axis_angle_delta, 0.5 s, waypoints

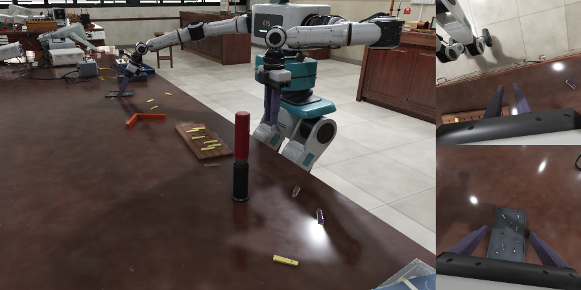R 662 -598 18, 47 -17 -87, -34 -94 0, 118. L 360 370 118, 0 0 -100, 8 100 0, 27. Base. Camera 977 1234 489, -40 -82 -40, -90 44 0

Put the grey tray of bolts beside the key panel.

right position: 0.0 -0.1 0.1; rotation: -0.86 -0.36 -0.37 0.1; gripper: 7.8
left position: 0.0 0.0 0.0
